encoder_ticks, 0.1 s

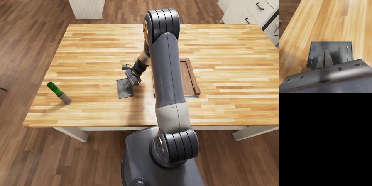R joints 1 58 88 45 58 -140, 478 129 779, -18 60 -78, 96 30 0, 2. Torso joints 471. Base. Camera 8 139 1480, 50 -11 -86, -22 -98 0
2054,2704,3045,2557,2707,450,2,471,0,0,2048

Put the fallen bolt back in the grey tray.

2053,2706,3042,2554,2709,450,17,471,0,0,2048
